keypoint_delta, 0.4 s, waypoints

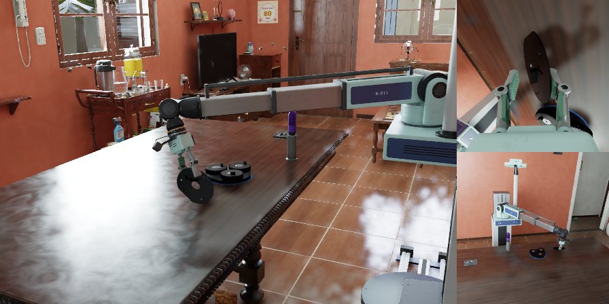R -133 494 1443, 31 90 -30, -64 43 64, 48. Base. Camera 578, -1 28 96, 100 2 0

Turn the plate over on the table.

R478500521511486489508498491 B500500500
